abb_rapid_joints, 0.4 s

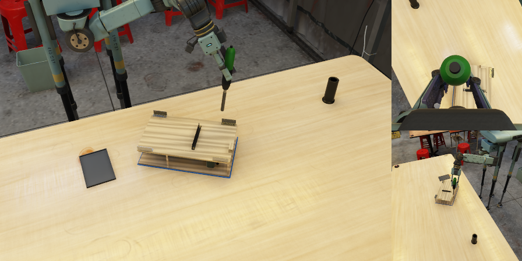R joints -81 110 75 81 95 89 112, 737 413 1015, 33 37 -87, 88 -45 15, 30. Torso joints 559. Base. Camera 1669 -11 1713, -69 23 -68, 34 94 -3
MoveAbsJ [-80.7,110.4,74.9,80.9,94.7,88.8,112.4], vmax, fine, tool0;
g_MoveTo 30.1;
Set_torso [559.4];
Set_base [0.0,0.0,0.0];

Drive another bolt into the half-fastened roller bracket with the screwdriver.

MoveAbsJ [-90.0,103.4,70.8,78.9,86.0,90.8,90.0], vmax, fine, tool0;
g_MoveTo 1.5;
